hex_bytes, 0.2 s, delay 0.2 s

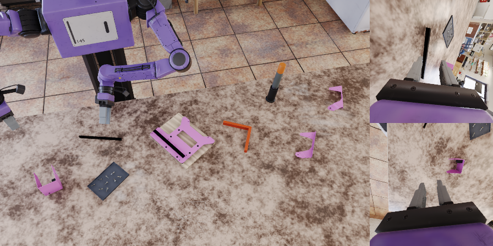R -618 884 620, 0 100 0, 64 0 -77, 30. L -361 1106 783, -5 56 -83, -7 -83 -55, 44. Base. Camera 1932, 0 82 57, 100 0 0

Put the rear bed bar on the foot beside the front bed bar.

800800800800800800AE9800800800800800800897800800800
